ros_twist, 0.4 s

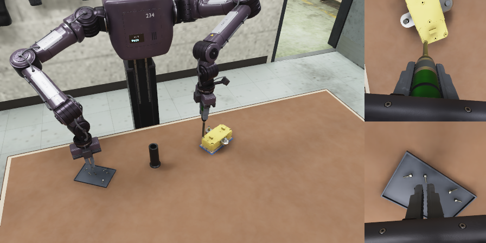R 461 -334 799, 7 1 -100, -11 99 1, 5. L 470 162 953, -1 -2 -100, 100 -1 -1, 29. Base. Camera 1359 -214 1736, -72 23 -65, 31 95 -1

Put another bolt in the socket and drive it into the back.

right_twist: {linear: {x: 0.000, y: 0.000, z: 0.000}, angular: {x: 0.00, y: 0.00, z: 0.00}}
right_gripper: {position: 0.008}
left_twist: {linear: {x: 0.002, y: 0.001, z: -0.020}, angular: {x: 0.00, y: 0.00, z: 0.00}}
left_gripper: {position: 0.000}
cmd_vel: {linear: {x: 0.000, y: 0.000}, angular: {z: 0.000}}
